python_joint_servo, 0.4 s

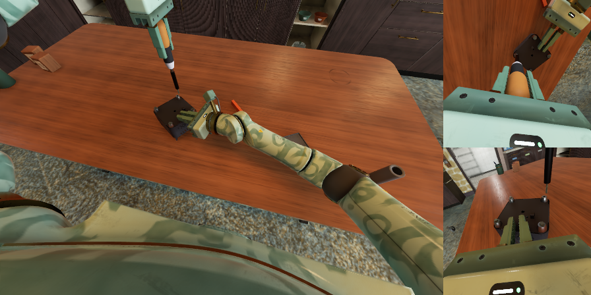R joints 62 5 -76 87 -132 24 -12, 483 230 94, 22 94 -27, 97 -22 1, 10. L joints 116 44 -87 83 145 -129 -3, 571 274 261, 0 0 -100, -100 0 0, 34. Torso joints 225. Base. Head 14 60. Camera 180 16 481, 48 12 -87, 24 -97 0
right.servo_j([1.083, 0.079, -1.325, 1.516, -2.307, 0.426, -0.217])
right.gripper.move(0.010)
left.servo_j([2.031, 0.763, -1.518, 1.457, 2.526, -2.254, -0.048])
left.gripper.move(0.034)
torso.move(0.225)
base.move(0.000, 0.000, 0.000)
head.move(0.245, 1.052)

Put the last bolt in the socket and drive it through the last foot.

right.servo_j([1.085, 0.078, -1.334, 1.505, -2.309, 0.440, -0.218])
left.servo_j([2.033, 0.762, -1.518, 1.453, 2.528, -2.256, -0.049])
left.gripper.move(0.000)
